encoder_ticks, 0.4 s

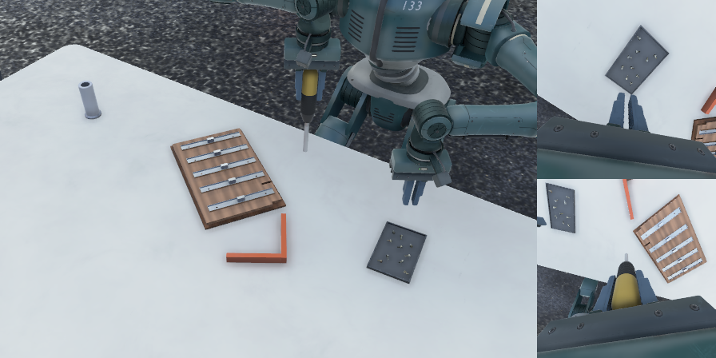R joints 108 21 -84 95 -72 100 46, 420 -39 1048, -1 0 -100, 50 -87 0, 33. L joints 84 53 -85 109 -93 92 86, 437 228 886, 1 0 -100, 50 -86 0, 9. Torso joints 330. Base. Camera 1281 381 1692, -62 -38 -68, -52 85 1
3272,2284,1089,3126,1225,3189,2575,33,3004,2653,1083,3289,988,3090,3023,9,330,0,0,2048

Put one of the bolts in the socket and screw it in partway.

3272,2285,1090,3125,1225,3189,2575,0,3004,2653,1083,3289,988,3090,3023,9,331,6,28,2040
